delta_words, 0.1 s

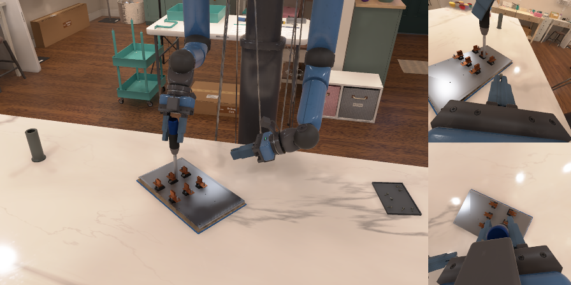R -121 569 965, -12 86 -49, -97 0 23, 35. L 68 649 1002, -89 41 21, 23 0 97, 3. Camera 747, 0 52 85, 100 0 0

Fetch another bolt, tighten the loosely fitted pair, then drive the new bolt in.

R right 0 tipaway 0 close 35 L right 0 open 3
